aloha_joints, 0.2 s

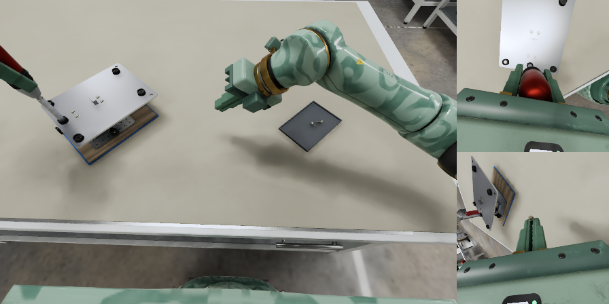R joints 75 28 -65 107 -128 74 41, 526 25 103, 17 67 -72, 18 -74 -65, 3. L joints 96 78 -65 110 133 -109 23, 494 380 196, 21 -19 -96, -70 -71 -1, 36. Torso joints 199. Base. Camera 197 1 455, 51 1 -86, 3 -100 0
[1.682, 1.366, -1.141, 1.920, 2.313, -1.908, 0.397, 0.33, 1.311, 0.494, -1.126, 1.859, -2.229, 1.288, 0.717, 0.02, 0.199, 0.000, 0.000, 0.000]

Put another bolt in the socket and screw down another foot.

[1.674, 1.366, -1.145, 1.919, 2.306, -1.898, 0.388, 0.00, 1.300, 0.472, -1.128, 1.858, -2.225, 1.212, 0.614, 0.00, 0.199, 0.000, 0.000, 0.000]
